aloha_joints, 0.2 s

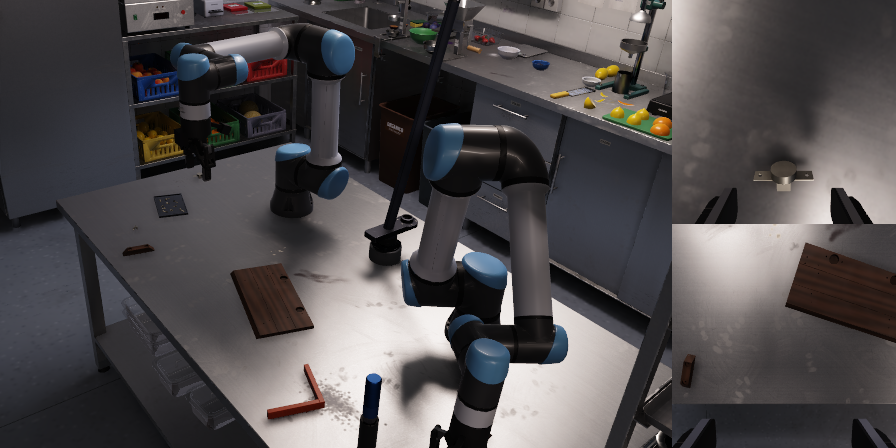R joints 11 2 87 89 90 11, 528 -188 1117, 0 0 -100, 0 100 0, 85. L joints -55 15 121 144 85 -36, 480 743 822, 13 4 -99, 32 -95 0, 62. Camera 1267 1269 1892, -56 -67 -50, -79 62 5
[-0.956, 0.267, 2.119, 2.505, 1.486, -0.623, 0.73, 0.200, 0.032, 1.516, 1.548, 1.570, 0.200, 1.00]

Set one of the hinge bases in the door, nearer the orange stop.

[-0.953, 0.288, 2.127, 2.542, 1.487, -0.620, 0.73, 0.200, 0.032, 1.515, 1.547, 1.571, 0.200, 1.00]
